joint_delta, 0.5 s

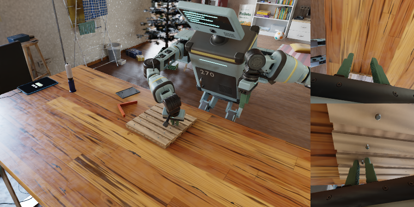R joints 114 7 -96 68 -75 101 41, 486 -39 44, -43 -13 -89, 34 -94 -3, 14. L joints 139 59 -83 116 -71 105 -32, 432 279 267, -1 0 -100, 100 -4 -1, 41. Torso joints 350. Base. Camera 1392 498 818, -68 -51 -53, -60 80 1

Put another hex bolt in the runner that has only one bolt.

R542619533662530481504523 L500500500500499500501500 B500500500
